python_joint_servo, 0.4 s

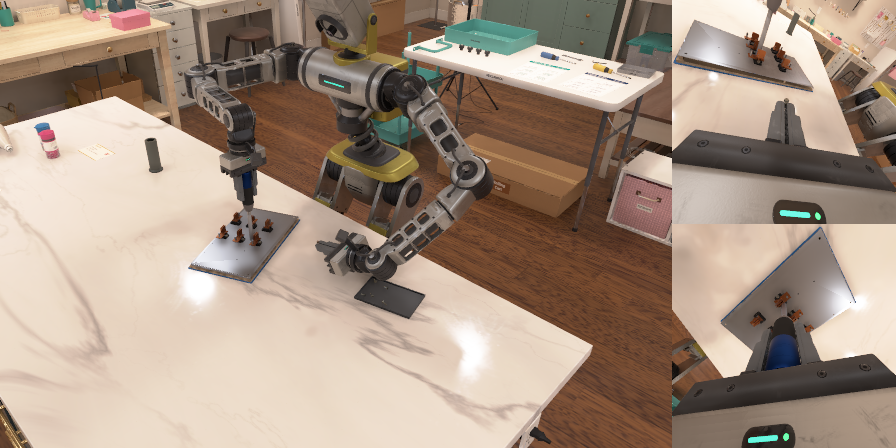R joints 89 17 -89 92 -91 89 -12, 434 -16 931, 0 2 -100, 100 -5 0, 31. L joints 51 63 -92 86 -13 61 -112, 362 182 817, -5 -97 -24, -97 0 23, 2. Torso joints 392. Base. Camera 1246 1035 1683, -62 -56 -54, -67 74 0
right.servo_j([1.549, 0.305, -1.562, 1.614, -1.587, 1.559, -0.208])
right.gripper.move(0.031)
left.servo_j([0.883, 1.100, -1.603, 1.504, -0.231, 1.056, -1.951])
left.gripper.move(0.002)
torso.move(0.392)
base.move(0.000, 0.000, 0.000)

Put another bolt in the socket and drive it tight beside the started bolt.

right.servo_j([1.547, 0.307, -1.562, 1.616, -1.588, 1.555, -0.209])
right.gripper.move(0.000)
left.servo_j([0.797, 1.003, -1.523, 1.451, -0.199, 1.112, -2.217])
left.gripper.move(0.000)
